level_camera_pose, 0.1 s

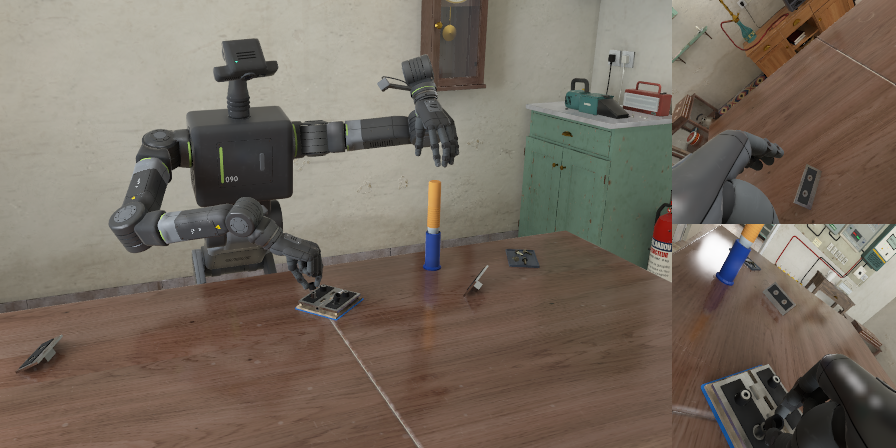R -68 613 1344, 21 98 0, 98 -21 -2, 4, tips 16 33 124, 16 58 126, 7 45 63, -10 43 56, -22 41 51. L 222 359 1518, -1 100 0, -33 0 94, 96, tips 15 12 123, 21 -106 124, 4 -106 125, -13 -107 122, -28 -104 102. Base. Camera 671, -1 33 94, 100 2 0
R483653586521598500598479498004t500500500i500500500m500500500r500500500l500500500 L555590630499600500467500594096t500500500i500500500m500500500r500500500l500500500 B500500500

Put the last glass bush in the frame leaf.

R483654586521598500598479498000t501512496i502487496m500500501l501499501
